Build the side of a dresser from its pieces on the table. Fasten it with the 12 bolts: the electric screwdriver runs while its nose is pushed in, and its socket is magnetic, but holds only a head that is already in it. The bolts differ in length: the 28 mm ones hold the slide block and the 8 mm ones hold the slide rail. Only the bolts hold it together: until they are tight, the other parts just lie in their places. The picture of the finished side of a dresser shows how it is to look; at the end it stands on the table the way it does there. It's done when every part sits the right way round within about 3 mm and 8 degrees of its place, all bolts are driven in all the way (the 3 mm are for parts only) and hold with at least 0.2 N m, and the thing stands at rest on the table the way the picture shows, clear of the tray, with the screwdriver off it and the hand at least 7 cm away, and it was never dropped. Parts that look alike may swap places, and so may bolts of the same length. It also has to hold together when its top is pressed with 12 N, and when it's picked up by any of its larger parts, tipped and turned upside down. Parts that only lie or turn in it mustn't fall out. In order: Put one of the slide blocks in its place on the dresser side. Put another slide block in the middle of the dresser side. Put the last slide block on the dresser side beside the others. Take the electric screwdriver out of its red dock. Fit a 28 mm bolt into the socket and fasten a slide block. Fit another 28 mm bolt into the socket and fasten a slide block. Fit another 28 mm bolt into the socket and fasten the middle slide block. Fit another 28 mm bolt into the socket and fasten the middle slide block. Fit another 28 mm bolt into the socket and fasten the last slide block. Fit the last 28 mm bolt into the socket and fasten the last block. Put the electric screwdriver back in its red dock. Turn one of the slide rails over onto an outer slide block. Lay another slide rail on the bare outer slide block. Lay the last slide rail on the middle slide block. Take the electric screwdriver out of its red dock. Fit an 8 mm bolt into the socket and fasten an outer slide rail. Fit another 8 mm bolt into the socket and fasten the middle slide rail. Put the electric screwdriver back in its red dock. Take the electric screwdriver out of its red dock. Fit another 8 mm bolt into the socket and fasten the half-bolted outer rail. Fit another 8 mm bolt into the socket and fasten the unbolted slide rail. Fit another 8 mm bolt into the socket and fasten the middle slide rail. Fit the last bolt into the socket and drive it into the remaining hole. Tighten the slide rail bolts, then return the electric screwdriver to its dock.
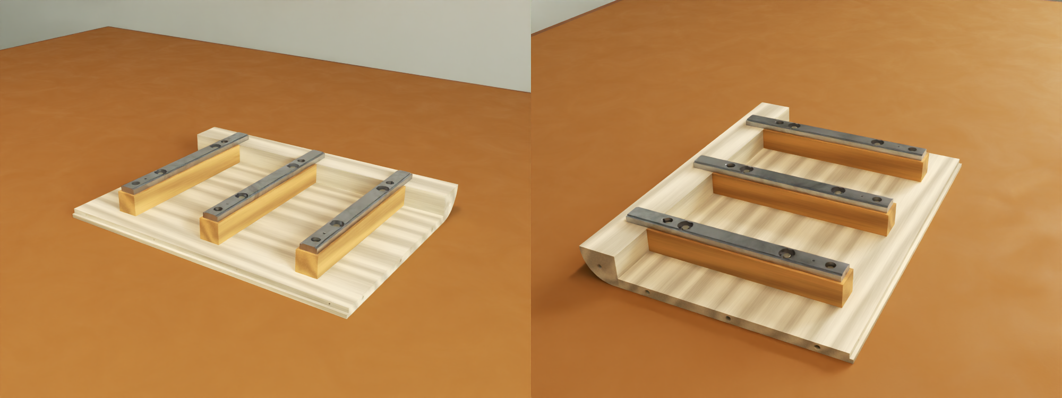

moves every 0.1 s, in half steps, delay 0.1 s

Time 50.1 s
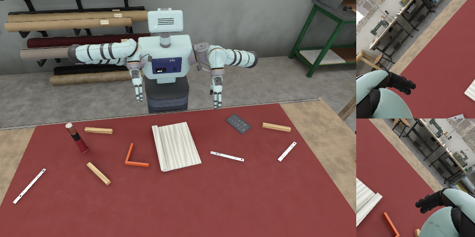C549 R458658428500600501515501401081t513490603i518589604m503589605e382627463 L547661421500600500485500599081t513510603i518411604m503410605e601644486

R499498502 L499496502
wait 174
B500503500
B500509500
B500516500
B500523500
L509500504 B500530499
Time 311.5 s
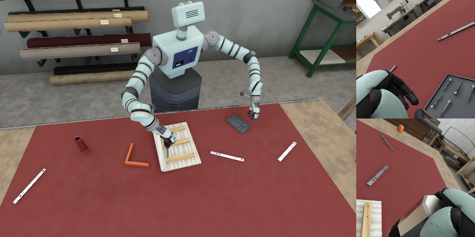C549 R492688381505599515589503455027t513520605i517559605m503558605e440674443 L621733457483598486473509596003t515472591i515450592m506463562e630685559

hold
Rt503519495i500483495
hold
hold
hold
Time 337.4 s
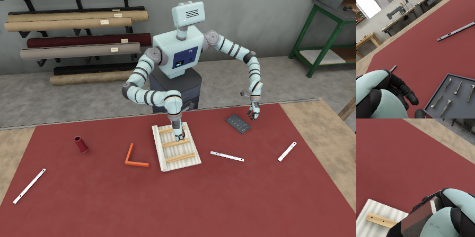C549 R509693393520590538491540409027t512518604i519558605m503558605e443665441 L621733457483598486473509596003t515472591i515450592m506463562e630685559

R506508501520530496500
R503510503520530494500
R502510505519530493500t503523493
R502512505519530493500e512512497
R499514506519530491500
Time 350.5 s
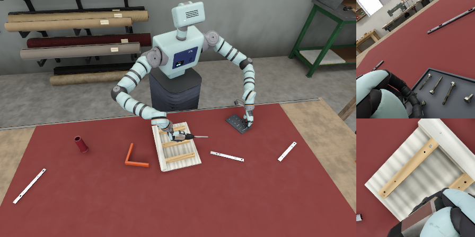C549 R513719408591537518465593486027t513519604i518558605m503558605e423679451 L614747451484598486470509595000t515466588i516456590m506462553e625694553

Lt502485491i503514489
hold
L501494503
hold
L501494503
L498492504
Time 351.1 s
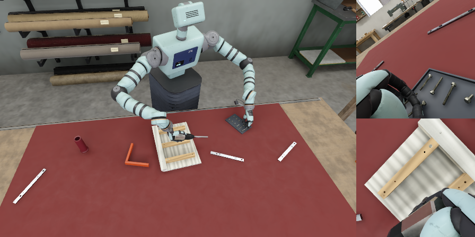C549 R513719408591537518465593486027t513519604i518558605m503558605e423679451 L614747451484598486470509595000t515466589i516455591m506462553e625694553

L498488504
L498486504
L501486503
Rm501492497 L501488503
L500488504
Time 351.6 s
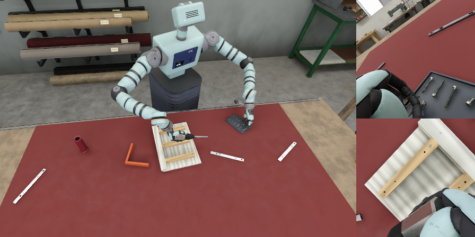C549 R513719408591537518465593486027t513519604i518558605m503558605e423679451 L614745451484598486470509595000t515466589i516455591m506462553e626693553

hold
Ri499482494 L499496502
hold
hold
hold
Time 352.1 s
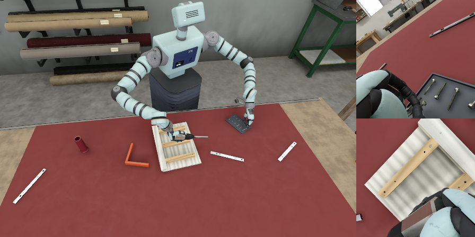C549 R513719408591537518465593486027t513519604i518558605m503559605e423679451 L614744451484598486470509595000t515466589i516455591m506462553e626692553

hold
hold
hold
hold
hold
hold
hold
hold
hold
hold
hold
hold
hold
hold
hold
Rm501492498
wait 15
Rt502521494 L497496503t502487491i503513489
Ri499483494 L489496500t502488493i503512491
Rt502520494 L477496492502498501500t502489494i503511492
L460498482t501490494i502510492
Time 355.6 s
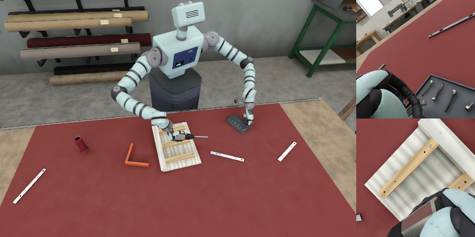C549 R513719408591537518465593486027t512519604i518558605m504559606e423679451 L613744451483598486470509595000t515466589i516456591m506462553e626692553

L444500473502498501500t501491495i502510493
Ri499484495 L432500467504496502500i502509493
L425500466t501492495
L425498466504498502500
Rt502519495 L427496467504496502500e458502446
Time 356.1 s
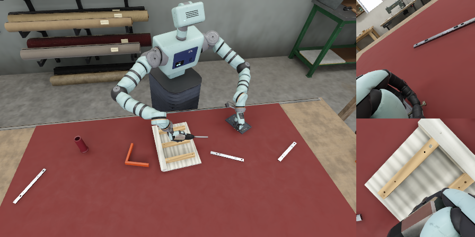C549 R513719408591537518465593486027t512519604i518558605m504559606e423679451 L596745442483598489468505594000t515466589i516456591m506462553e619696543

L425494466504496502500
L422494463t501492496
L424496464502498501500i501508494
L431496469501496503500
L447496476498498510500t501490495i501510493
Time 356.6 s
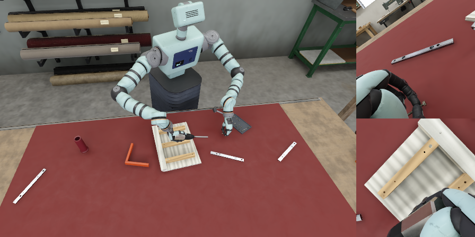C549 R513719408591537518465593486027t512519604i518558605m504559606e423679451 L575744432481598491465501594000t515466589i517456591m506462553e606697529

L464496484495498515500
R503496503 L483498494493500521500t502490495
R506498505 L497502503488500526500i501511493
R515502507500498500500 L502504505488500527500
R525506509500496500500 L502504505488500527500
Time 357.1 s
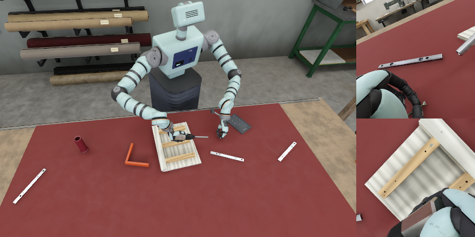C549 R514720408591538518465592486027t512519604i518558605m504559606e424679451 L568745428464592486464500593000t515466589i516456591m506462553e601699527

R534510513501494503500 L502502505489500524500
R536512516501494503500 L503500503491500520500
R537510515501494503500 L500500504493500515500
R533508515501494503500 L500498504497500507500
R526504512501496503500 L500498504498500504500
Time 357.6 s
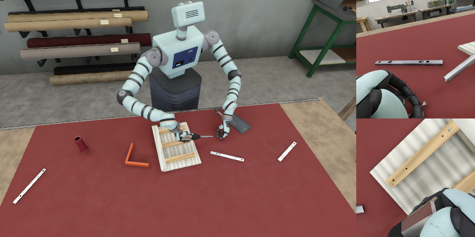C549 R523724411589539524463592485027t512519604i518558605m504559606e431683448 L568746429448583479464501593000t515466590i516456591m506462553e603704531

R516502509
R508500506
hold
hold
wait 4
R498494504500498500500
